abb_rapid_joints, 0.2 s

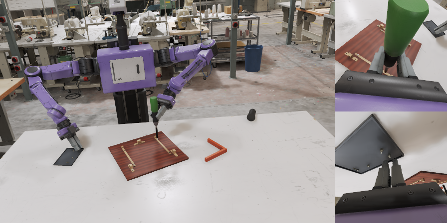R joints 114 81 44 113 -71 -47 -11, 490 -319 790, 34 36 -87, -73 68 0, 9. L joints 118 60 47 126 35 13 54, 519 92 918, 56 -67 -49, -77 -64 0, 31. Torso joints 675. Base. Camera 1825 -63 1562, -89 15 -43, 20 98 -7
T_ROB_R: MoveAbsJ [113.6,81.4,44.4,112.6,-70.8,-46.7,-11.1], vmax, fine, tool0;
T_ROB_R: g_MoveTo 9.2;
T_ROB_L: MoveAbsJ [118.1,59.8,46.8,125.7,34.9,13.2,53.9], vmax, fine, tool0;
T_ROB_L: g_MoveTo 30.8;
Set_torso [675.3];
Set_base [0.0,0.0,0.0];

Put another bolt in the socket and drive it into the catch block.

T_ROB_R: MoveAbsJ [113.1,81.0,44.1,112.2,-71.1,-45.7,-11.5], vmax, fine, tool0;
T_ROB_R: g_MoveTo 9.6;
T_ROB_L: MoveAbsJ [117.3,60.2,47.2,125.8,34.3,13.2,54.0], vmax, fine, tool0;
T_ROB_L: g_MoveTo 0.0;
